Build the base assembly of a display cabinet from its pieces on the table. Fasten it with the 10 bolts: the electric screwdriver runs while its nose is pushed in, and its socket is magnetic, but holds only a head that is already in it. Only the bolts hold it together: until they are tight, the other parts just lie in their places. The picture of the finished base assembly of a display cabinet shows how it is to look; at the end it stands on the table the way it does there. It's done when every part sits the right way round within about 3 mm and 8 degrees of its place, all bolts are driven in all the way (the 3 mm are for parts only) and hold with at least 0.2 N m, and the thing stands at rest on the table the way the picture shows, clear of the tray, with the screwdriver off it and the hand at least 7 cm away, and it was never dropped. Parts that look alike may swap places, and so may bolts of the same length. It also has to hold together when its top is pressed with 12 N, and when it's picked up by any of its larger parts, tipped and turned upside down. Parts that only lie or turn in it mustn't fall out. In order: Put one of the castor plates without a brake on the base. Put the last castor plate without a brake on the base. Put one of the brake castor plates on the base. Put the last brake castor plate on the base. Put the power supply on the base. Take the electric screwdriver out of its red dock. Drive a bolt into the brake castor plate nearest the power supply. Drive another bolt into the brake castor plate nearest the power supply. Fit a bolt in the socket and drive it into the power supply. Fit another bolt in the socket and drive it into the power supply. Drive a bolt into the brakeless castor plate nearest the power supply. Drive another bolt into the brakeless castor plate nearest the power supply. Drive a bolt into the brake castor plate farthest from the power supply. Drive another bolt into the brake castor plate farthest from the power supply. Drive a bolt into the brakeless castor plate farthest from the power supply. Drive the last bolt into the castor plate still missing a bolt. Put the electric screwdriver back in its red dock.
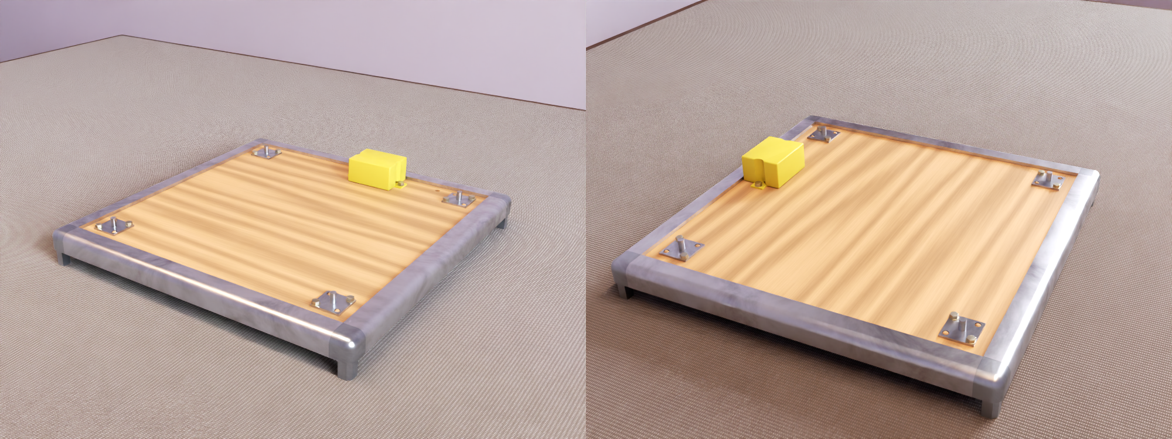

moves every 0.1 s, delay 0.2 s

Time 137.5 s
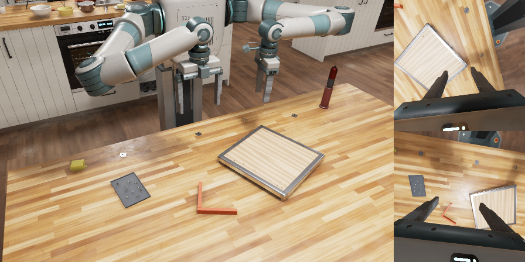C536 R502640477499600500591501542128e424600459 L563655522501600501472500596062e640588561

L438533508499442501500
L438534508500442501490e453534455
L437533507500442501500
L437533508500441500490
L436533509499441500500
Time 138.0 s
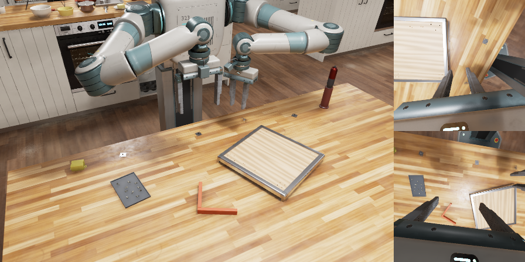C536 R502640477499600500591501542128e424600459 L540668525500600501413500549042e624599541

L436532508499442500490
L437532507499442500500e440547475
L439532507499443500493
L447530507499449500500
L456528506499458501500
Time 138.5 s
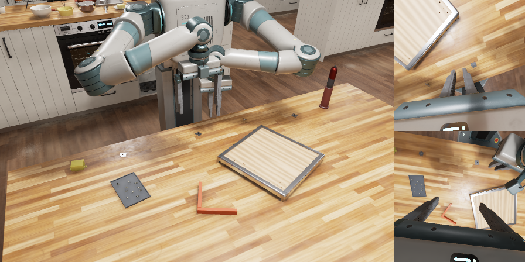C536 R501640477499600500591501542128e424600459 L515681527500600501404501473015e602616527

L469525505499470501500
L480523504500480501500
L489522503500489500500
L493521502500494500500
L496516502
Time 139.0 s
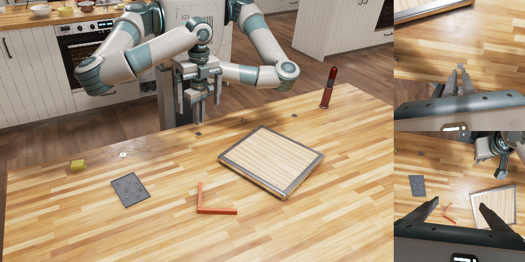C536 R501640477500600500591500542128e424600459 L500692528500600501427501431015e585631525

hold
L500504502
hold
hold
hold
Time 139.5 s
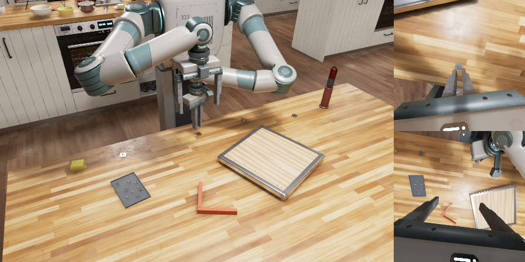C536 R501640477500600500591500542128e424600459 L499697529500600501430501429015e583636526

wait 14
L501504500
L501509500499500500500e503502501
L501514500
R501499501 L501514500499500501500
L501512501
L501508501
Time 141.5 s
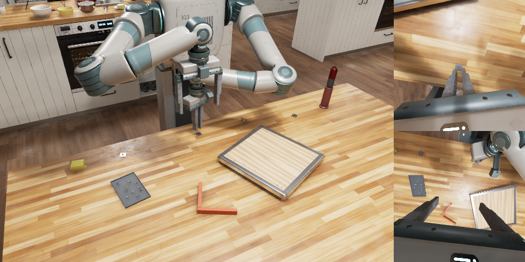C536 R501640477500600500591500542128e424600459 L499699528500600501430500429015e584636526

L500505501
L500503501
L500503502
L500503502
L500503502
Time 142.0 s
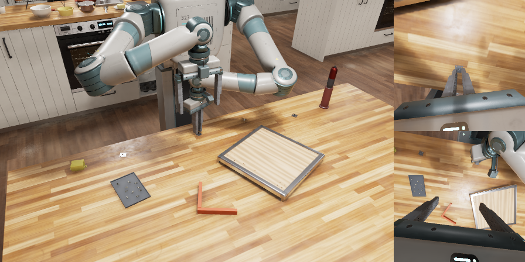C536 R501640477500600500591500542128e424600459 L499703528499600501430500429015e584638528

L501502501
L501502501
hold
L500500501
hold
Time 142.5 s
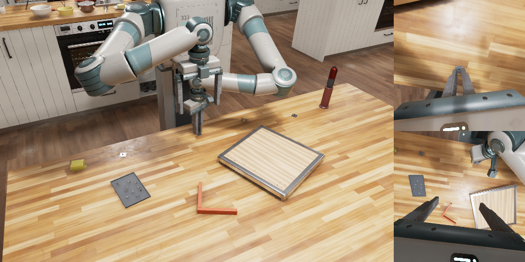C536 R501640477500600500591500542128e424600459 L499704528499600501430500429015e584639528

L500499501500500500485
hold
hold
hold
hold
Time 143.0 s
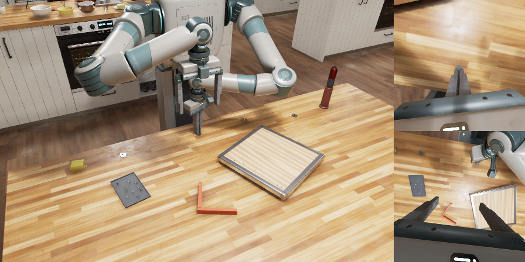C536 R501640477500600500591500542128e424600459 L499705528499600501430500429004e584639528

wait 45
R499501500500502500500e496498500 L500498501
R492507496500509500500e485491502 L501492501
R484516490500518500500e471484504 L501483501
R473525483500530500500e458487508 L501470501
R465534477499540500500 L503462497
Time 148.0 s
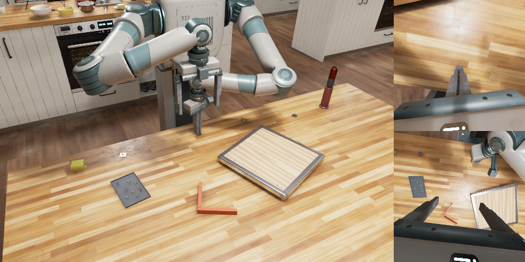C536 R501641476499600500592500540128e423600459 L499704528499600501430500429004e584639528

R460539472499546500500 L513463485500498500500
R459542470499549500500 L525471472500497500500
R460542470500548500500 L536482460500496500500e535474506
R462540472500546500500 L543489452500495500500
R467533477500538500500 L545493447500495500500
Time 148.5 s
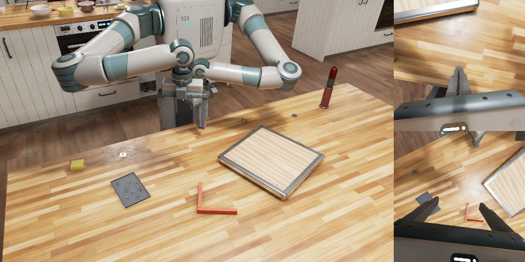C536 R487655466499600500599501485128e405599464 L503692523499600501431500428004e587632525

R474525483499529500500 L546495445500494500500
R484514489499518500500 L546495445499494500500
L546495446499494500500
L546495446499495500500
L546495446499495500500
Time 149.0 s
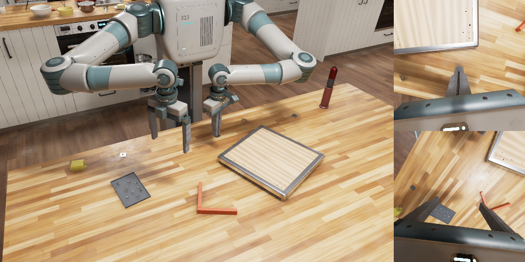C536 R476666458500600500583501444128e393605470 L520689503499600501436500423004e601624529

L546495446500495500500
L546495445499494500500
L547496446499494500500
L548497446499494500500
L548498446499495500500
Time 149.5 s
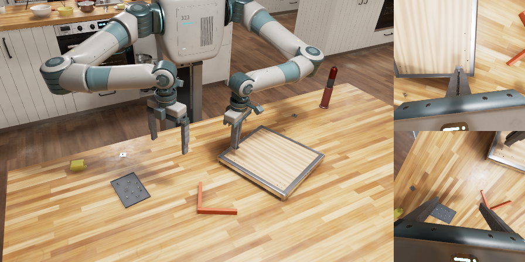C536 R475667457500600500582500443128e392605470 L538688481498600502442500419004e607619531

L547497445499495500500
L546496443499495500500
L546495443499494500500
L543497448499495500500
L539499455499495500500
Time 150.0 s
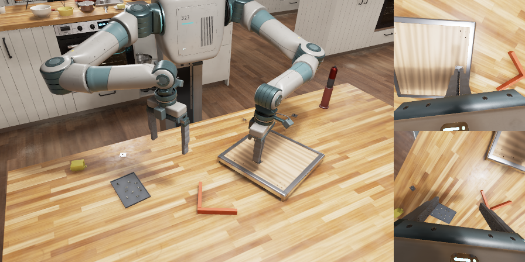C536 R476666457500600500582500443128e392605470 L556687459497600502448500415004e606615530

L530503467
L520506478
L511509488499499499500
L506511495
L503512498
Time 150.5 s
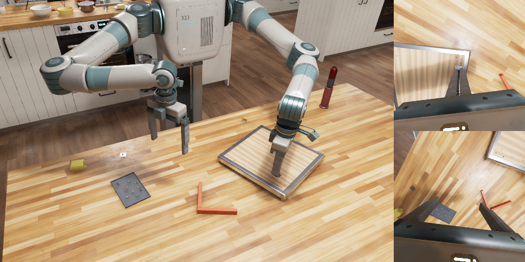C536 R476667457500600500582500443128e392605470 L569688444497600502452500412004e599612524

L502512500
L501509500
L501505501
hold
hold
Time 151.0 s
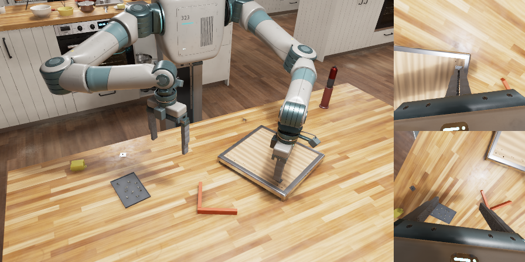C536 R476666457500600500582500443128e392605470 L570692442497600501453500412004e596614524

hold
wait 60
L503501501
L506504500
L508506499
L508506498
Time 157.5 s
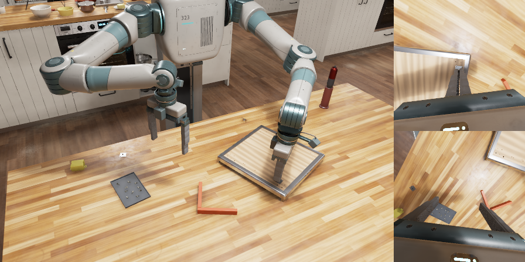C536 R476666457500600500582500443128e392605470 L570693442497600501453500412004e596615524

L506505499
L504504500500500500500
hold
L502502501
L501501501
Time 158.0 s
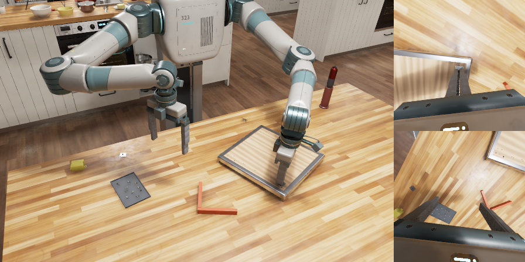C536 R476666457500600500582500443128e392605470 L573696441497600502453500412004e595616523

L501501501
L500501501
L500501501
hold
hold
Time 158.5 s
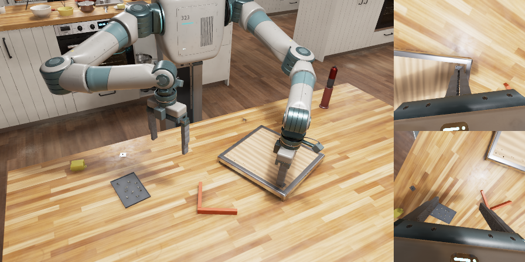C536 R476666457500600500582500443128e392605470 L573696441497600502453500412004e595616523

L501500502
hold
L500500502
hold
L500500501
L500501501
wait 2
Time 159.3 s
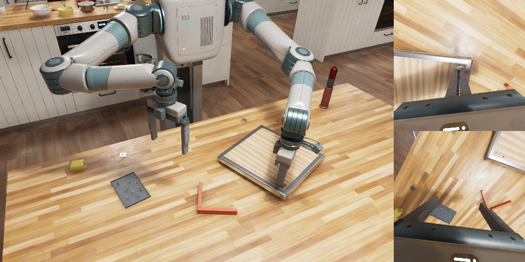C536 R476666457500600500582500443128e392605470 L573697441498600502453500412004e594616523

hold
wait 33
R504500505500500500496 L500501501500500500515
R512502514 L500501501500500500509
R521505526500500500493
R531507538
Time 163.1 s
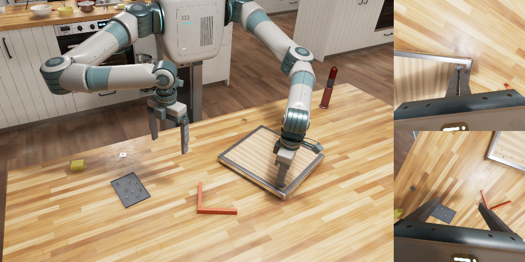C536 R476667458500600500582500443124e392605470 L573697441498600502453500412004e594616523

R537509547500500500492 L500498501
R541508552 L500491501
R542509555500501500492e550514485 L500479502
R543509556 L500467503
R543511555500501500493 L502463511500506500500
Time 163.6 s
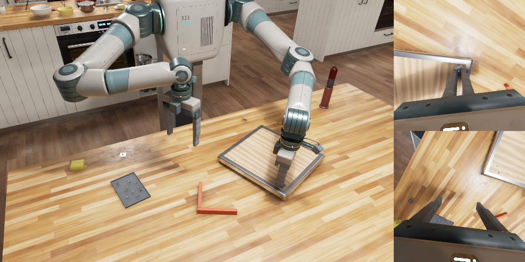C536 R488670473500600500582500443100e402609466 L573696441498600502453501412013e594616523

R545511555 L507464526500516500500
R545512554500500500492 L512470541499526500500
R547511554 L515476554499535501500
R546511554500500500492 L517480562500540501500e556489540
R545510554 L517481566500542501500
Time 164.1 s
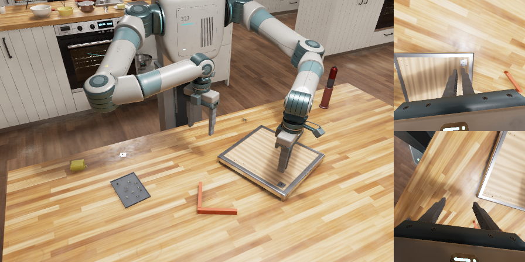C536 R505674493499600500581500442086e426615461 L575684448498600501439500421013e604611527

R543510555500501499493e570511508 L517482567500543500500
R543511555 L517483566500544500500
R543511555500501499492 L517484566501544500500
R543511555e571500516 L516484566501544500500
R543511555501500500492e570497519 L516483566501544500500
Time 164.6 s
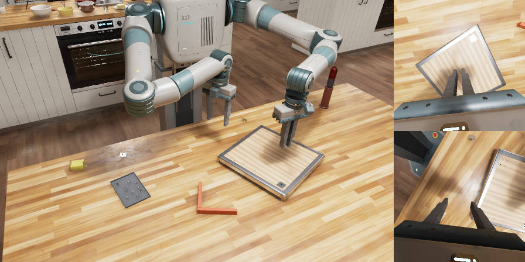C536 R523679514499600499581500441062e453622463 L581677473499600500406499466013e625606544

R544511554 L516483566501544500500
R544512554500500499493 L516484566501543500500
R544512554500501499500 L516485565501542500500
R543511553500501499492 L514486559501538500500
R543510552 L511488549501532500500
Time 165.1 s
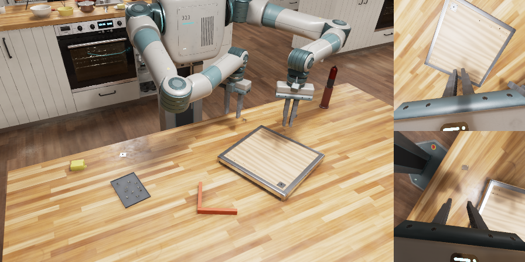C536 R538683533499600500581501441048e481623472 L588671496500600500402500518013e640602563

R539511547500500499496 L507491535501523500500
R531513539 L504494520
R522515528 L501497509501506500500
R514515519
R507516512
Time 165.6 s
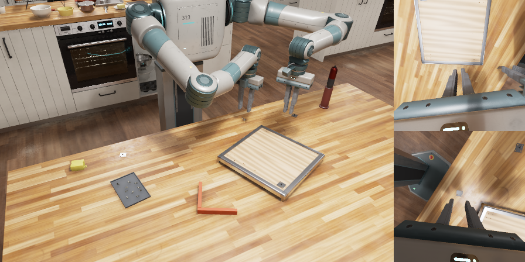C536 R556689553499600499580500440036e502627486 L592667514500600500417500555013e647599577

R503517507
R501515504
R500511502
hold
hold
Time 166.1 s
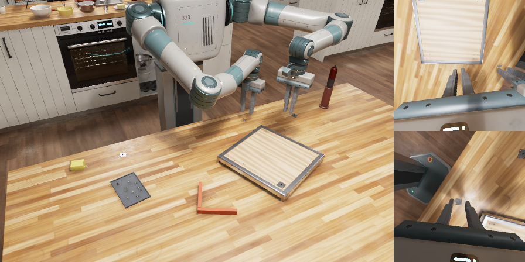C536 R559695557500600500580500440036e506631491 L593667514500600501417500556013e648599578

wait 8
R499499500
hold
hold
hold
hold
hold
hold
hold
R498501501
R498506501500501500500
R497511501501501500500
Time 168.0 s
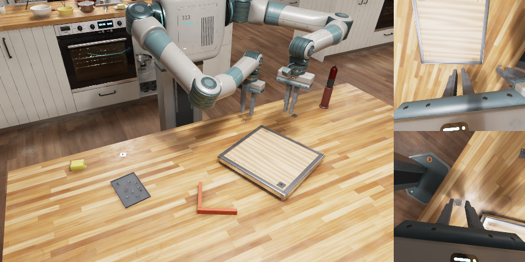C536 R559696557500600500580500440036e506632492 L593667514500600501417500556013e648599578

R498514501
R498514501
R499511501
R498507501
R498504501
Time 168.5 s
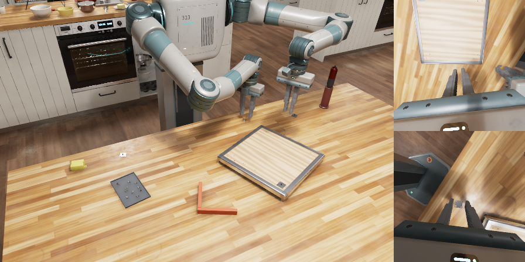C536 R558700557500600500580501440036e504634492 L593667514500600501417500556013e648599578

R498503501
R499502500
R499502500
R499502500
R499502501
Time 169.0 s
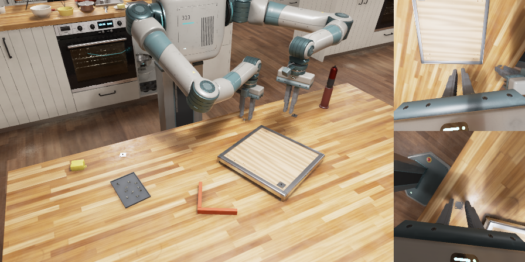C536 R558703557500600500580501440036e504636492 L593667514500600501417500556013e648599578

hold
hold
R499500500500500500464
hold
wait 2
R499499501
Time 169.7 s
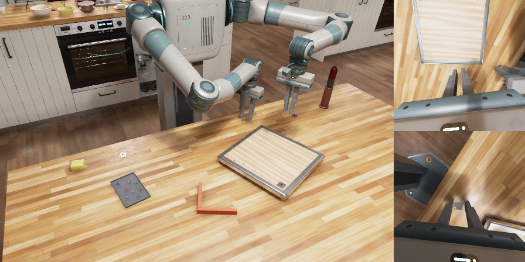C536 R558703557499600501580501439036e504636492 L593667514500600501417500556013e648599578

hold
hold
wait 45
R499498500 L498499500500500501500
R499493500 L492499494501497509500
R499485500 L484499488502494519500
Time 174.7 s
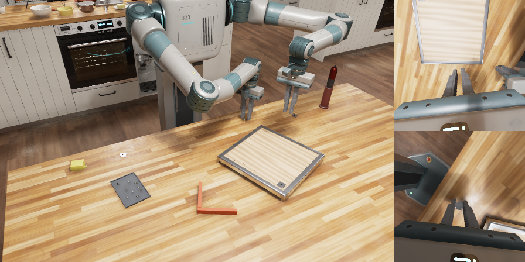C536 R558703557499600501580501439024e504636492 L593667514500600501417500556013e648599578

R498472500 L474499480505489531500
R497462497500498499500 L466499474507486541504
R495458485499488496500 L460497469510484548500
R491459470498477492500 L457495466512484551500
R487464455496465488500 L457493465514485552497
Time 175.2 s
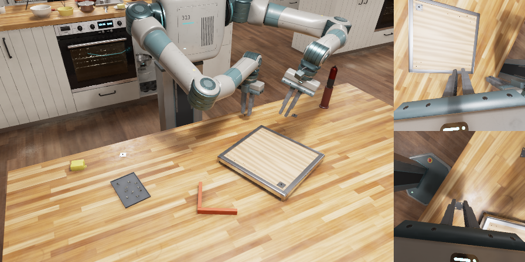C536 R558695557500600500580500440024e505633491 L585667508467594505417469546017e648604579

R484468445494457485500 L458491465516486553500
R483470440491453483500 L460491466518488553500
R482470439489451483500 L463490466519490552500
R482471439486451483500 L466489467520493551500
R481471439484451483500 L468489469520495548500
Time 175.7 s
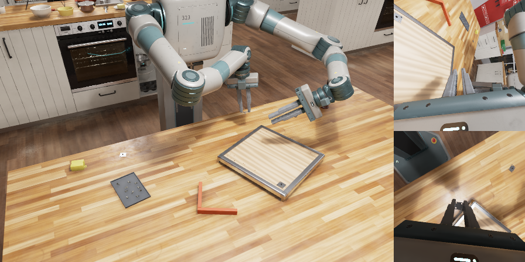C536 R553682539519598498597481486024e491618475 L569664495413549509453414519014e641622574

R481471439481452483500 L471490476516497539500
R481471438479453483500 L474491484512499528500
R482471438476454483500 L477493492507500518500
R483472438474456484500 L478494496504500511500
R482471438471457484500 L479496499
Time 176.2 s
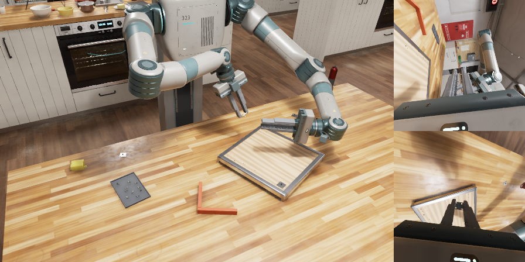C536 R547671514543590496578465552024e460603460 L559661484401495509505400497014e623643561

R483471439469459484500e415467503 L481496500501500503500
R484473444470463485500 L486497501e497501497
R487478451472469487500
R493488463479477490500
R500494475485485494500
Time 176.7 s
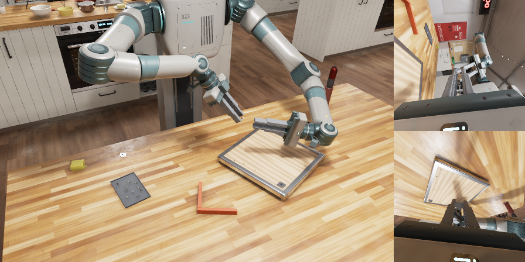C536 R540661491564577494530483594024e426590458 L552659483401487509512401494014e619646560

R506502486492492497500
R509507493495496498500
R508507498
hold
hold
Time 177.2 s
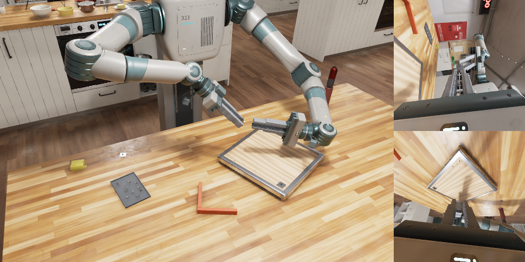C536 R541660482570571493512497599024e417588460 L551659483401487509512401494014e619647560

R501500501500500500500
hold
hold
hold
hold
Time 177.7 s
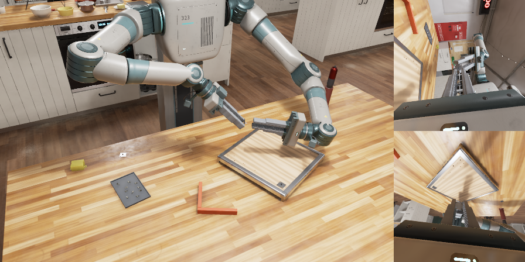C536 R542661482571571493512498599024e418589460 L551659483401487509512401494014e619647560

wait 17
L496499502500499499500
L491499503
L488499504500498498500
L487499504
L489499503
L492499501
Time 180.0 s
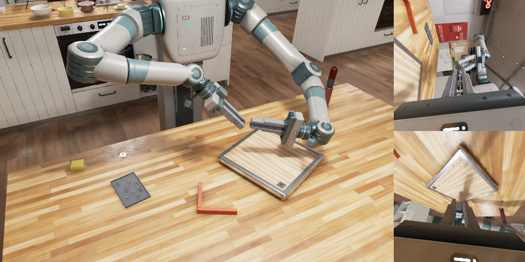C536 R542661482570571493512498599024e418589460 L549659483401488508511401494014e620647561

R499499501 L495499501
L496499500
L497499501
L497499501
L497499501
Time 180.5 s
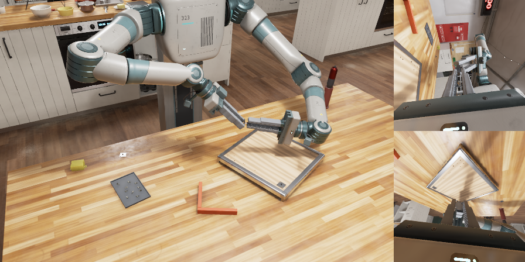C536 R542661482570571493512498599024e418589460 L547659484401489507511401494014e620648562

L497499501
L497498501
L497498502
hold
L498499502
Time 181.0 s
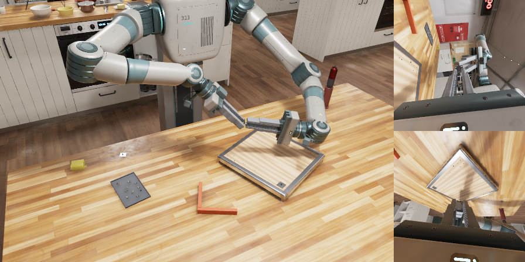C536 R542661482570571493512498599024e418589460 L545659484401489507511401494014e620648562

hold
L499499501500500499486
hold
hold
hold
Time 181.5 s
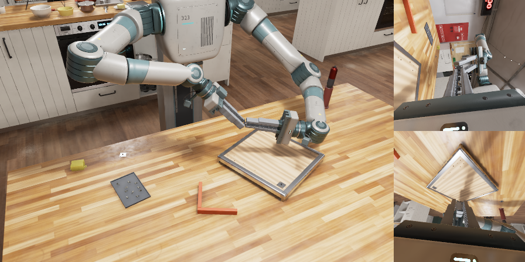C536 R542661482570571493512498599024e418589460 L545659484401489507510401494004e620648562

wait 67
R500499501500500500514
hold
hold
hold
hold
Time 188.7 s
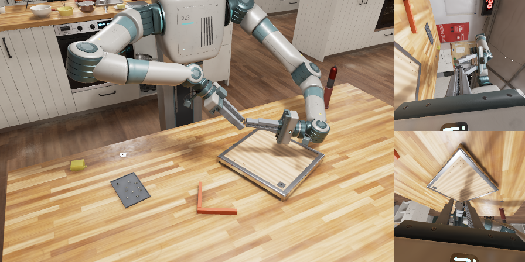C536 R542661482571571493512498599038e417589460 L545659484401490507510401494004e620648562

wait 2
R494494502
R486486502 L500499501
R476480501501501501500 L504500501
R468477499503503502500 L510501501498500499500
R459484493509508505500e465471512 L518504500492499495500
R449492485514515509500 L524507500484499490500
R442501478519521512500 L530511499474500484500
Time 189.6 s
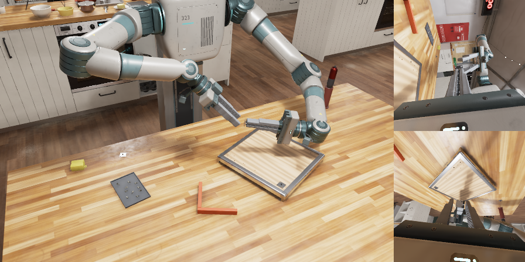C536 R536656482570571493513497599038e411585461 L546659484401490507510401494004e620648562

R437508475521525514500 L535515498465502478500
R434512477521527514500e461486519 L539517497458505474500
R432515481520527514500 L542519497455508472500
R431517486519528514500 L543519497455512471500
R430519491518528515500 L544519497456515471500
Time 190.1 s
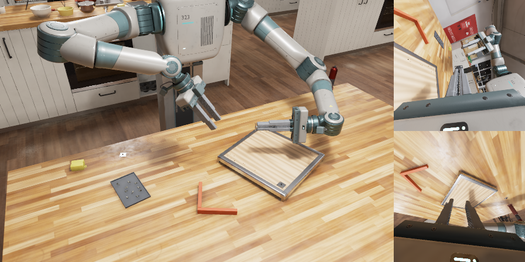C536 R515656474558582494539479589038e395576468 L557664483401513507489404528004e625641562

R430520496516528515500e466503521 L545518498458519471500
R429522501514527514500 L547517498459522471500e514472498
R429523506512527514500 L548517498462526471500
R429522509511527514495e463516525 L548515498464529470500
R429524513510526513500 L548516498467532470500
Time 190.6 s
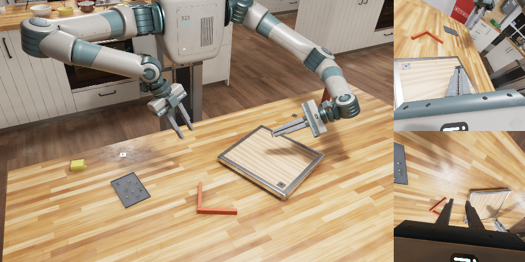C536 R488664470540592496573471562038e380577477 L574672482415553506471445579004e632631563

R430525516509525513492 L548516497469534470500
R431525519507524512500 L549516497472536470500
R434525521506523512495 L549515498475538469500
R435525523505523512500 L549514498479541469500
R435526526505522512495 L549513498482542469500
